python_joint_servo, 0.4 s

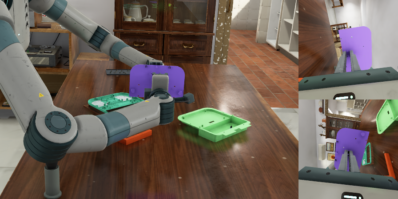R joints 38 40 -55 97 -38 45 1, 564 -22 242, 2 100 0, 0 0 -100, 6. L joints 45 40 -70 91 -24 44 -13, 563 4 202, -2 -100 0, 1 0 100, 15. Torso joints 763. Base. Camera 468 -1370 654, 5 94 -33, 100 -4 4
right.servo_j([0.663, 0.705, -0.953, 1.697, -0.664, 0.782, 0.022])
right.gripper.move(0.006)
left.servo_j([0.790, 0.692, -1.221, 1.591, -0.418, 0.767, -0.235])
left.gripper.move(0.015)
torso.move(0.763)
base.move(0.000, 0.000, 0.000)

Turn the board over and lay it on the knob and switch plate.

right.servo_j([0.662, 0.704, -0.952, 1.697, -0.663, 0.782, 0.020])
right.gripper.move(0.000)
left.servo_j([0.790, 0.691, -1.221, 1.591, -0.418, 0.767, -0.234])
left.gripper.move(0.000)
